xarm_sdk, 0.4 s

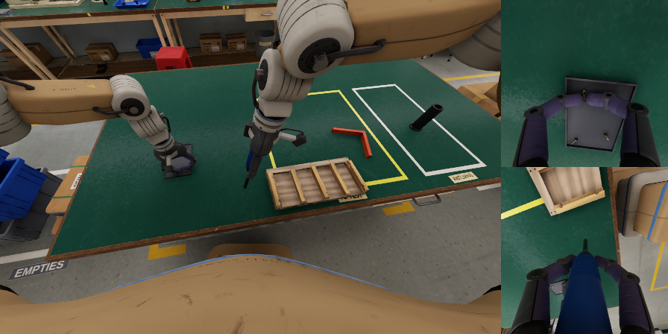R 339 -4 161, -3 19 -98, -98 17 6, 24, tips 0 -20 146, 0 21 147. L 426 248 -1, 2 -6 -100, -31 95 -6, 4, tips 0 11 128, 0 -10 129. Base. Head 0 57. Camera 97 1 530, 54 0 -84, 0 -100 0
right.set_servo_cartesian([338.8, -4.5, 161.5, 176.5, 10.3, -100.4])
right.set_gripper_position(163)
right.move_thumb(0.0, -19.7, 146.0)
right.move_index(0.0, 21.1, 146.5)
left.set_servo_cartesian([426.4, 248.0, -0.5, -176.4, -0.1, -162.2])
left.set_gripper_position(27)
left.move_thumb(0.0, 10.8, 127.6)
left.move_index(0.0, -9.8, 129.0)
base.move(0.0, 0.0, 0.0)
head.move(0.0, 57.1)

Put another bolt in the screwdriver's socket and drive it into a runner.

right.set_servo_cartesian([339.0, -4.5, 162.4, 176.5, 10.3, -100.4])
right.set_gripper_position(62)
right.move_thumb(0.0, 7.3, 132.8)
right.move_index(0.0, -17.7, 124.5)
left.set_servo_cartesian([426.4, 247.1, -2.8, -176.3, -0.2, -162.2])
left.set_gripper_position(3)
left.move_thumb(0.0, 8.8, 128.6)
left.move_index(0.0, -5.5, 127.9)
